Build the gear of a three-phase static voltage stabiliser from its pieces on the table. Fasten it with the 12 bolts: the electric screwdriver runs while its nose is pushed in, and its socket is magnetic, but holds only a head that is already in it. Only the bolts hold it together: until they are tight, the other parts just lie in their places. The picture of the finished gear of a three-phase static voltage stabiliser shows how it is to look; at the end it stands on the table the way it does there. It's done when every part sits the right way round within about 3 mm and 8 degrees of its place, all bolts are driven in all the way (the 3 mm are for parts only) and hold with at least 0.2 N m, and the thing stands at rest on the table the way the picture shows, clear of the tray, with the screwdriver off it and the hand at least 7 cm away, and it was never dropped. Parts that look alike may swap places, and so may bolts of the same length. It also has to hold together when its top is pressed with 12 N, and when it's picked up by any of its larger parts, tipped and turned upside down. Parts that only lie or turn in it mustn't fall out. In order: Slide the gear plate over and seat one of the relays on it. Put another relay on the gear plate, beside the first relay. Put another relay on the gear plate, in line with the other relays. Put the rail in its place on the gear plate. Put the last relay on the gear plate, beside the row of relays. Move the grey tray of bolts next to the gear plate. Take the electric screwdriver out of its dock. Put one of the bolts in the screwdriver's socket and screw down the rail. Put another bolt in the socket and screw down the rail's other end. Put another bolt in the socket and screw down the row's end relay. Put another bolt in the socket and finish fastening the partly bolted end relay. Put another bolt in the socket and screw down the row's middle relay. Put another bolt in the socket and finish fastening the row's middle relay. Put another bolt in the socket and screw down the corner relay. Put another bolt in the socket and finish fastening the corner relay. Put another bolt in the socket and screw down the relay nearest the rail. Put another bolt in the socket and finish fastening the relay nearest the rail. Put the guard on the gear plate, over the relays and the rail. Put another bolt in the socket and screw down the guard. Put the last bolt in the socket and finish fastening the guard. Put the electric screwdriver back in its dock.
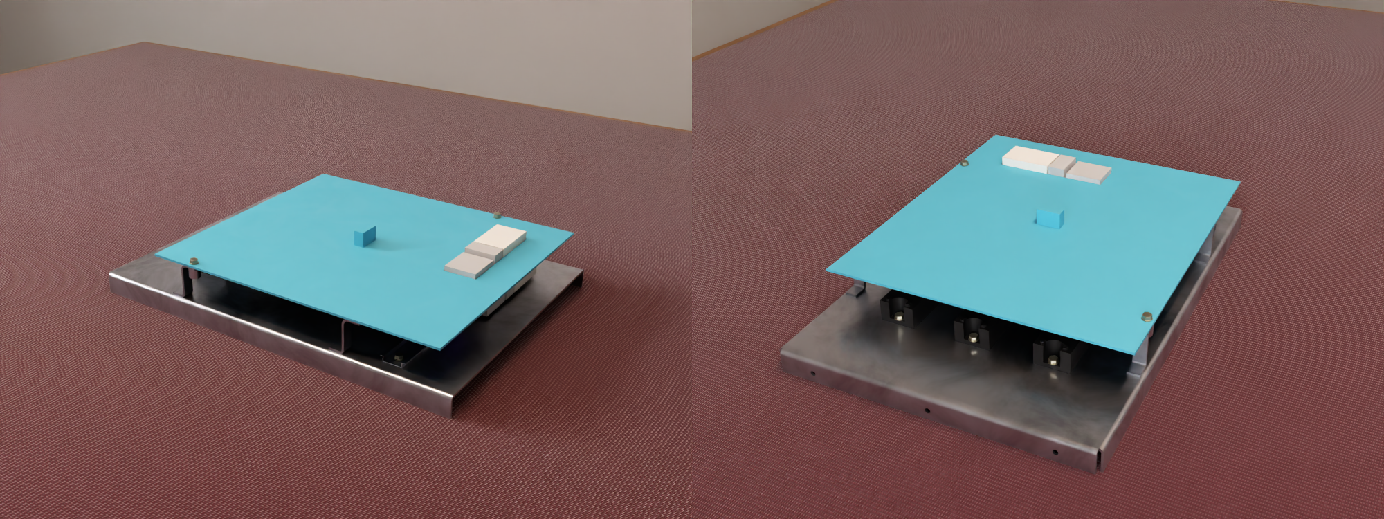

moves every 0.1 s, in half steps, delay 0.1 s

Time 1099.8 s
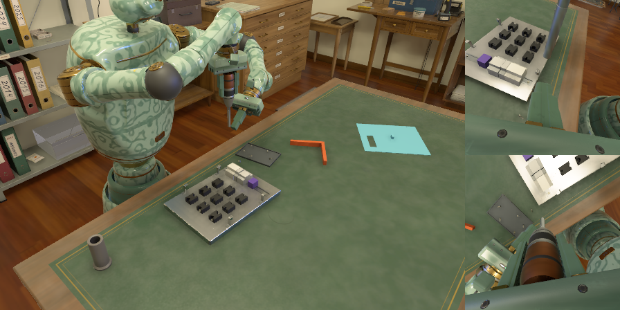C534 R498623508501600499413500451038e458586451 L504658522454552428416501554000e516617632

R471522415500468500500 L517512517500520470506
R467522413500468500500 L510514503502532456500
R469524413500468502500 L502514496504538448504
R471526411500468502500 L501516492504540446506
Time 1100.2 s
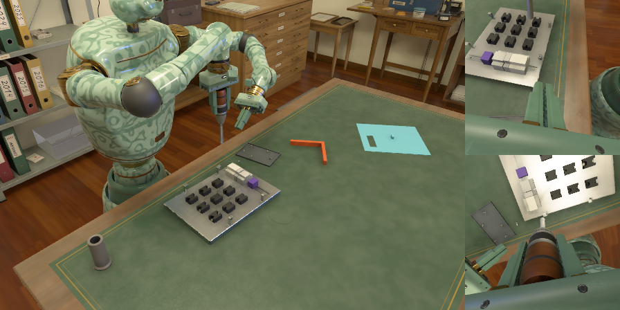C534 R491628489501600500428501431038e446589435 L507661524457565438433524571005e518614629

R467526413500468502500 L501516490504544446500
R467524413500468500500 L501518488504546448503
R471522417500470500500 L503520490506550452500e520468447
R476518430500474502500 L503520492510552455500
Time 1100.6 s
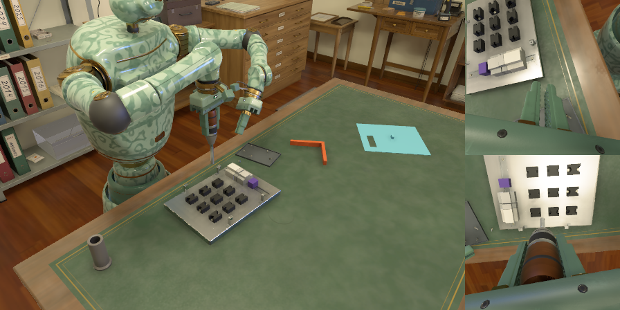C534 R485635470501600500447501415038e431592422 L507666522467582453476540588008e522608618

R484512451500482502500 L505522490512552457500
R492504473500490500500 L505524490511554461500
R497500490 L503526490513556463500
L503528488515558465500
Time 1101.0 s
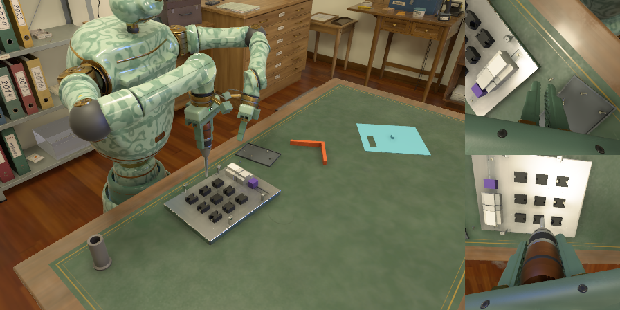C534 R482637462500600501455501411038e425593419 L508671519479594473527532591008e525602604

L503530488519558469500
L503530490520558472500
L503530490520558474500
L501534492518550479500
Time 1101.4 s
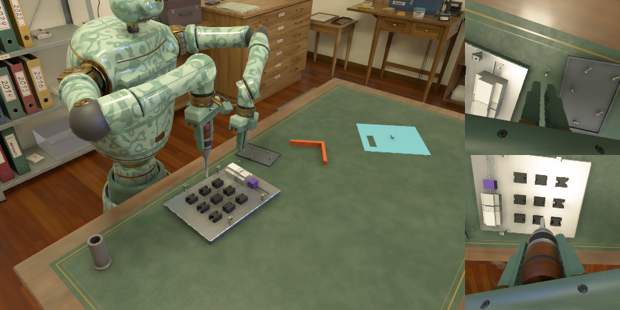C534 R482637462500600500455500411038e425593419 L509679517493599493569510571008e524597587

L499540492511536485500
L498542496507520491500
L498532500502508496500
L498518502500502498500
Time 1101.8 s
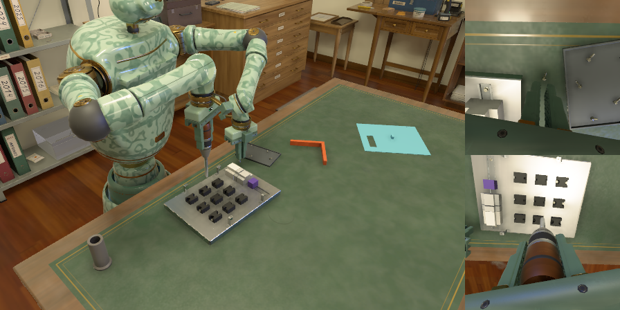C534 R482637462500600501454500411038e425593419 L509687516500600500582500558008e523600579

L498508502
hold
hold
hold
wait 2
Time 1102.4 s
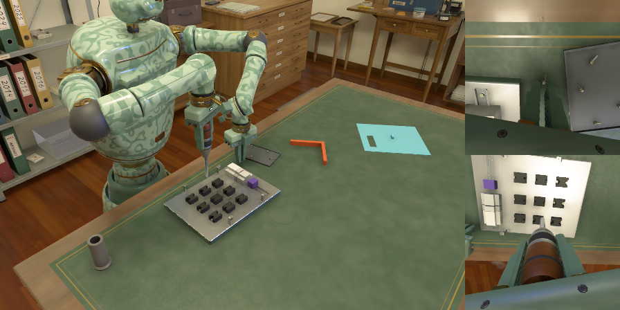C534 R482637462500600501454500411038e425593419 L509688516500600500582500558008e523600578

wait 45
L500494500
L500486502
L498476502500498500500
L498466500500490500500
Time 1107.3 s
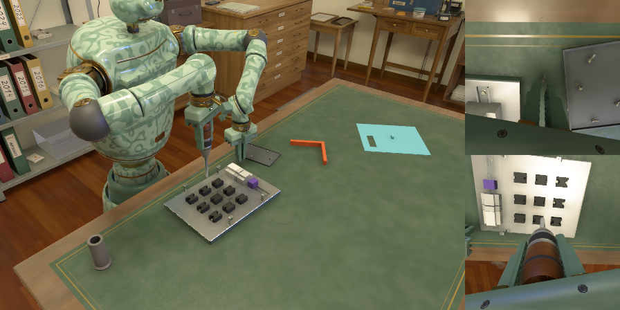C534 R482637462500600501454500411038e425593419 L509686516500600500581500558008e523598579

L500462500500476500500
L498470502500456500500
L498482504500442500500
L498490504500434500500
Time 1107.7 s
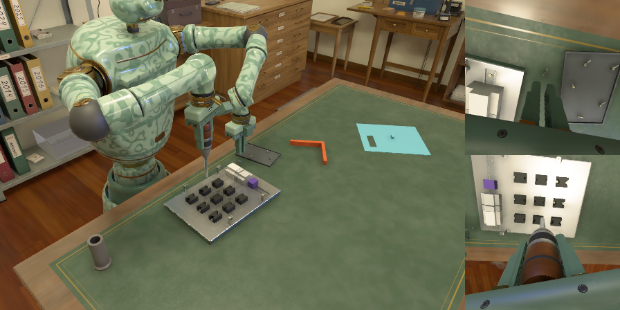C534 R482637462500600501454500411038e425593419 L509679516500600500560500580008e523596581

L498494504500432500500
L498492504500432500500
L498492504500430500500
L498494506500430500500
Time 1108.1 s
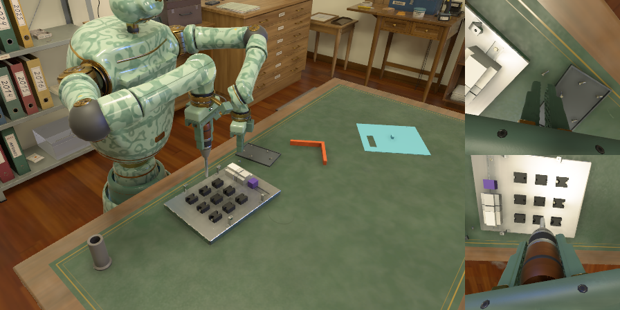C534 R482637462500600501454500411038e425593419 L509678517500600501510499599008e524597582

L498496504498430500500
L498498504500430500500
L496498506500430500500
L496500506500430500500
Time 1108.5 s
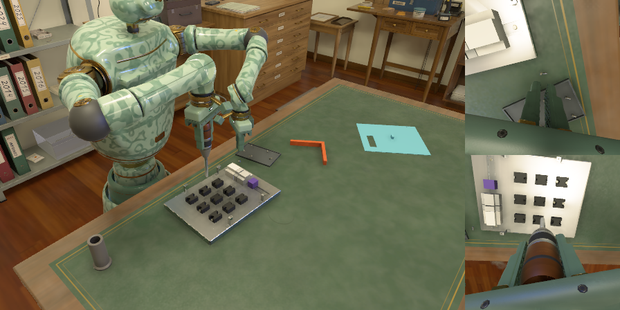C534 R482637462500600501454500411038e425593419 L508677517500600500458500591008e524600584

L498500504500430500500
L498500504500430500500
L496502504500430500500
L498504504500430498500
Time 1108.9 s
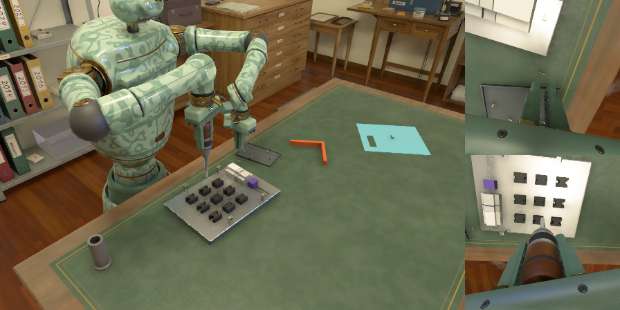C534 R482637462500600501454500411038e425593419 L508678518499600500417499556008e524603586

L498504504500430498500
L498504504500430500500
L496506504500430500500
L498506502500430500500
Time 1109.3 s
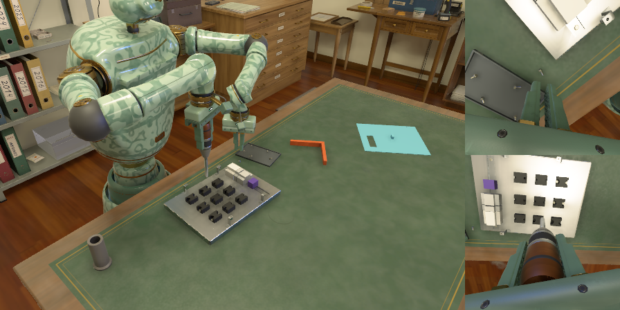C534 R482637462500600501454500411038e425593419 L507679519500600501400500504008e525607587

L498508502498432500500
L498510504500434498500
L496516506500442498500
L498528504500458500500
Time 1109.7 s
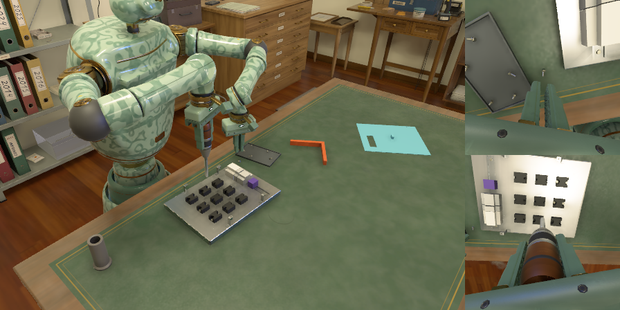C534 R482637462500600501454500411038e425593419 L507682519500600500410500456008e524612588

L500532504500476500500
L500528502500490500500
L498518502
L498508502
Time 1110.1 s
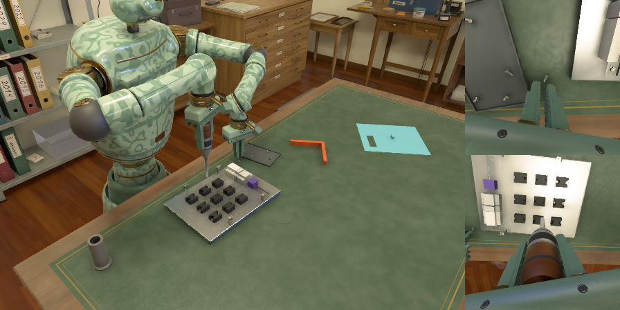C534 R482637462500600501454500411038e425593419 L507688520499600501416500446008e524617588

hold
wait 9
L498500500
L498504498
L496508498
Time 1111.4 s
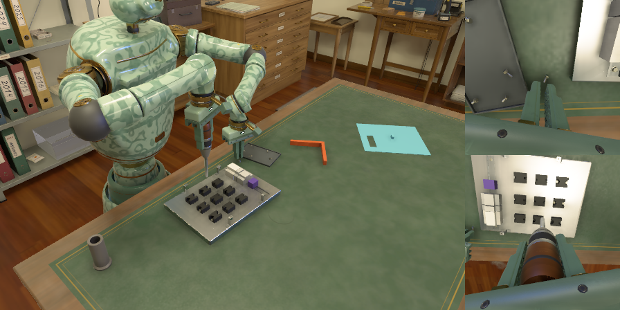C534 R482637462500600501454500411038e425593419 L507689520499600500416500446008e524617588

L498510498
L500510500
L500510502
L500508502
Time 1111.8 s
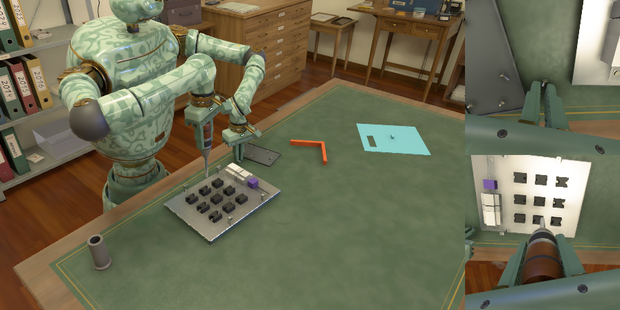C534 R482637462500600501454500411038e425593419 L507691519499600501416500446008e523619588

L500506500
L500506500
L498506500
L500498500
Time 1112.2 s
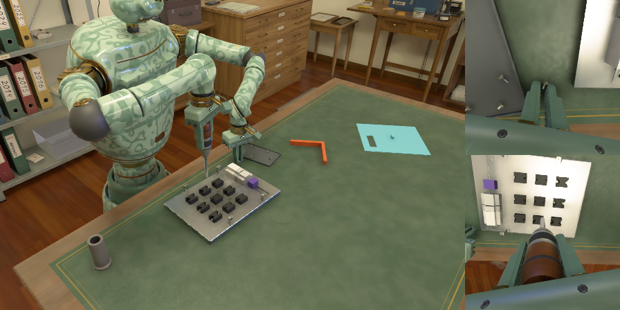C534 R482637462500600500454500411038e425593419 L507692519500600500416500446008e523619588

hold
hold
L498498502
hold
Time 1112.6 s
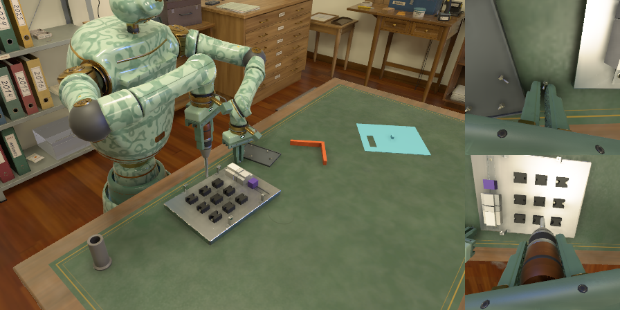C534 R482637462500600501454500411038e425593419 L507692519499600500416500446008e523619588

hold
L500500500500500500492
hold
hold
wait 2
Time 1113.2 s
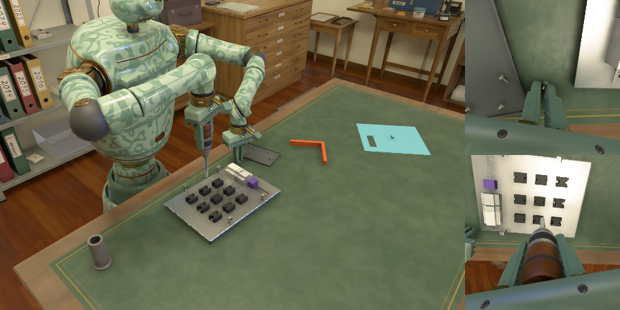C534 R482637462500600501454500411038e425593419 L507692519499600500416500446002e523619588

hold
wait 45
R501494508 L498494502
R506492521 L498486502
R515490543 L498472500498500500500
